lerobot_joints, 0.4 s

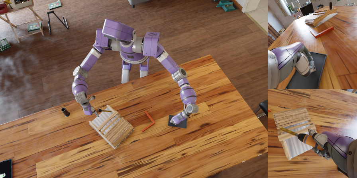R joints 84 34 -42 81 61 -105 28, 536 -204 920, -56 8 -83, 83 8 -55, 0, tips 66 96 78, 21 32 75, 5 28 62, -11 27 53. L joints 52 48 -10 54 87 -81 -69, 472 426 765, -15 -14 -98, -67 74 0, 0, tips 18 -40 106, 19 -53 108, 7 -45 62, -10 -44 55. Torso joints 419. Base. Camera 1213 343 2397, -51 -15 -84, -18 98 -7
{"right_j1.pos": 84.0, "right_j2.pos": 34.3, "right_j3.pos": -41.5, "right_j4.pos": 80.5, "right_j5.pos": 61.2, "right_j6.pos": -104.6, "right_j7.pos": 28.5, "right_grip.pos": 0, "right_thumb_x.pos": 66.1, "right_thumb_y.pos": 95.6, "right_thumb_z.pos": 78.4, "right_index_x.pos": 21.3, "right_index_y.pos": 31.6, "right_index_z.pos": 75.0, "right_middle_x.pos": 5.1, "right_middle_y.pos": 28.3, "right_middle_z.pos": 61.8, "right_ring_x.pos": -11.2, "right_ring_y.pos": 27.3, "right_ring_z.pos": 52.6, "left_j1.pos": 52.4, "left_j2.pos": 48.1, "left_j3.pos": -9.7, "left_j4.pos": 54.0, "left_j5.pos": 86.7, "left_j6.pos": -81.4, "left_j7.pos": -69.3, "left_grip.pos": 0, "left_thumb_x.pos": 17.6, "left_thumb_y.pos": -40.1, "left_thumb_z.pos": 106.4, "left_index_x.pos": 19.0, "left_index_y.pos": -52.6, "left_index_z.pos": 108.0, "left_middle_x.pos": 6.8, "left_middle_y.pos": -45.2, "left_middle_z.pos": 62.5, "left_ring_x.pos": -9.8, "left_ring_y.pos": -43.6, "left_ring_z.pos": 55.4, "t1.pos": 418.8, "forward.pos": 0.0, "left.pos": 0.0, "turn_left.pos": 0.0}

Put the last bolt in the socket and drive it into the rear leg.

{"right_j1.pos": 84.1, "right_j2.pos": 34.3, "right_j3.pos": -41.4, "right_j4.pos": 80.6, "right_j5.pos": 61.2, "right_j6.pos": -104.5, "right_j7.pos": 28.5, "right_grip.pos": 0, "right_thumb_x.pos": 64.4, "right_thumb_y.pos": 95.5, "right_thumb_z.pos": 79.9, "right_index_x.pos": 20.9, "right_index_y.pos": 31.5, "right_index_z.pos": 69.4, "right_middle_x.pos": 5.7, "right_middle_y.pos": 30.2, "right_middle_z.pos": 59.1, "right_ring_x.pos": -11.5, "right_ring_y.pos": 29.7, "right_ring_z.pos": 50.2, "left_j1.pos": 53.0, "left_j2.pos": 47.1, "left_j3.pos": -10.1, "left_j4.pos": 51.6, "left_j5.pos": 86.2, "left_j6.pos": -80.8, "left_j7.pos": -71.1, "left_grip.pos": 0, "left_thumb_x.pos": 17.7, "left_thumb_y.pos": -45.0, "left_thumb_z.pos": 103.5, "left_index_x.pos": 20.0, "left_index_y.pos": -47.8, "left_index_z.pos": 105.0, "left_middle_x.pos": 6.8, "left_middle_y.pos": -44.4, "left_middle_z.pos": 63.1, "left_ring_x.pos": -9.8, "left_ring_y.pos": -43.7, "left_ring_z.pos": 55.4, "t1.pos": 418.9, "forward.pos": 0.1, "left.pos": -0.1, "turn_left.pos": 0.0}
